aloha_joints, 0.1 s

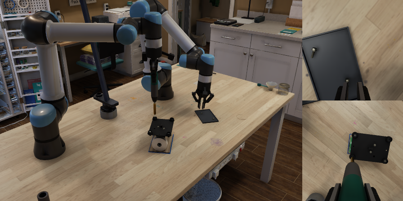R joints 42 3 88 92 90 1, 356 25 338, 0 0 -100, 65 -76 0, 35. L joints -18 -8 141 131 85 111, 407 370 70, -2 -9 -100, -77 -63 7, 13. Camera 1244 -912 855, -62 64 -45, 72 69 -2
[-0.310, -0.137, 2.468, 2.283, 1.489, 1.945, 0.15, 0.731, 0.056, 1.540, 1.605, 1.571, 0.020, 0.41]

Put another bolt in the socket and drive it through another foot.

[-0.306, -0.115, 2.520, 2.398, 1.569, 2.020, 0.15, 0.731, 0.055, 1.537, 1.602, 1.570, 0.020, 0.29]
